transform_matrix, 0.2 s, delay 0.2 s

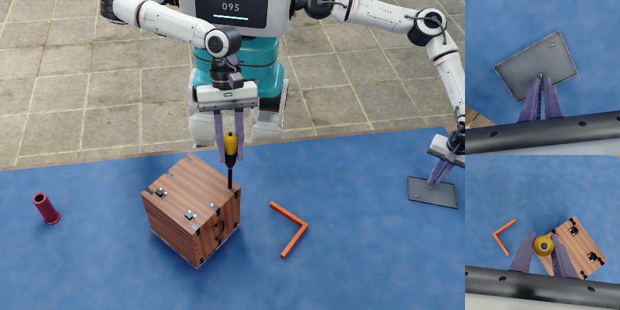R 576 77 352, 44 14 -89, 31 -95 0, 30. L 308 690 32, 0 -1 -100, -38 -92 1, 8. Base. Camera 1166 181 1091, -62 -11 -78, -17 98 1
right matrix: 0.841 0.312 0.442 0.576 0.278 -0.950 0.141 0.077 0.464 0.004 -0.886 0.352; gripper: 0.030
left matrix: 0.925 -0.380 0.004 0.308 -0.380 -0.925 -0.008 0.690 0.007 0.006 -1.000 0.032; gripper: 0.008
base: 0.000 0.000 0.000

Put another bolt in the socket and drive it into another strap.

right matrix: 0.865 0.253 0.432 0.567 0.225 -0.967 0.117 0.072 0.448 -0.004 -0.894 0.376; gripper: 0.000
left matrix: 0.925 -0.381 0.003 0.308 -0.381 -0.925 -0.009 0.691 0.006 0.007 -1.000 0.019; gripper: 0.009
